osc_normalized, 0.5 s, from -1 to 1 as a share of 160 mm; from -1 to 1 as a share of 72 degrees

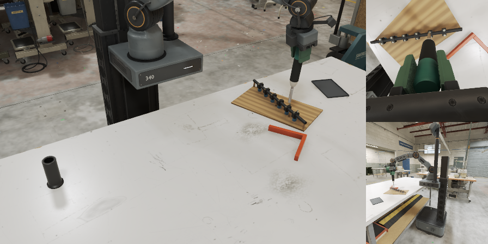R 531 350 256, -5 25 -97, 99 -15 -8, 30. Base. Camera 1267 -544 732, -71 42 -57, 51 86 -1

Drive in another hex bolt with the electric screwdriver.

[-0.072, 0.078, 0.015, -0.034, -0.051, 0.000, 1.00, 0.000, 0.000, 0.000]
